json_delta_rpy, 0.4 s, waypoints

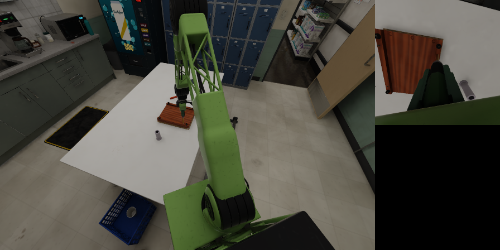R 767 -51 171, 0 0 -100, -97 22 0, 27. Base. Head -19 50. Camera 13 169 964, 61 -21 -77, -33 -94 0

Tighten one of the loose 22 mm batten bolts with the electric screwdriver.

{"arm": {"position": {"x": 0.0, "y": 0.0, "z": -4.0}, "rotation": {"roll": 0.0, "pitch": -0.1, "yaw": -0.1}, "grip": 0.00}, "base": {"forward": 0.2, "left": -0.1, "turn_left": 0.0}, "head": {"pan": 0.1, "tilt": 0.0}}
